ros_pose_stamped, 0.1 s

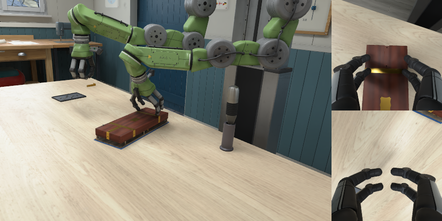R 535 -411 164, 0 0 -100, 77 63 0, 16, tips 18 -16 130, 18 16 130, -18 16 130, -18 -16 131. L 356 -179 70, -45 -16 -88, -33 94 -1, 76, tips 19 46 147, 18 -45 146, -18 -46 147, -18 46 146. Base. Camera 1007 680 423, -62 -72 -32, -77 64 5
right_pose: {position: {x: 0.5348, y: -0.4107, z: 0.1640}, orientation: {x: -0.429, y: -0.903, z: 0.002, w: 0.001}}
right_gripper: {position: 0.0161}
right_thumb: {thumb_x: 0.0184, thumb_y: -0.0162, thumb_z: 0.1301}
right_index: {index_x: 0.0184, index_y: 0.0159, index_z: 0.1304}
right_middle: {middle_x: -0.0184, middle_y: 0.0155, middle_z: 0.1300}
right_ring: {ring_x: -0.0184, ring_y: -0.0158, ring_z: 0.1305}
left_pose: {position: {x: 0.3562, y: -0.1793, z: 0.0699}, orientation: {x: 0.161, y: -0.956, z: 0.043, w: 0.241}}
left_gripper: {position: 0.0756}
left_thumb: {thumb_x: 0.0186, thumb_y: 0.0462, thumb_z: 0.1465}
left_index: {index_x: 0.0184, index_y: -0.0454, index_z: 0.1463}
left_middle: {middle_x: -0.0184, middle_y: -0.0459, middle_z: 0.1466}
left_ring: {ring_x: -0.0184, ring_y: 0.0463, ring_z: 0.1464}
base: {forward: 0.0000, left: 0.0000, turn_left: 0.000}

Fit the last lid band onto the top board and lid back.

right_pose: {position: {x: 0.5347, y: -0.4108, z: 0.1640}, orientation: {x: -0.429, y: -0.903, z: 0.002, w: 0.001}}
right_gripper: {position: 0.0158}
right_index: {index_x: 0.0184, index_y: 0.0153, index_z: 0.1304}
right_middle: {middle_x: -0.0184, middle_y: 0.0152, middle_z: 0.1299}
right_ring: {ring_x: -0.0184, ring_y: -0.0151, ring_z: 0.1305}
left_pose: {position: {x: 0.3563, y: -0.1803, z: 0.0720}, orientation: {x: 0.160, y: -0.956, z: 0.043, w: 0.241}}
left_gripper: {position: 0.0758}
left_thumb: {thumb_x: 0.0186, thumb_y: 0.0460, thumb_z: 0.1463}
left_index: {index_x: 0.0184, index_y: -0.0458, index_z: 0.1463}
left_middle: {middle_x: -0.0184, middle_y: -0.0467, middle_z: 0.1464}
left_ring: {ring_x: -0.0184, ring_y: 0.0408, ring_z: 0.1468}
base: {forward: -0.0001, left: 0.0001, turn_left: 0.000}
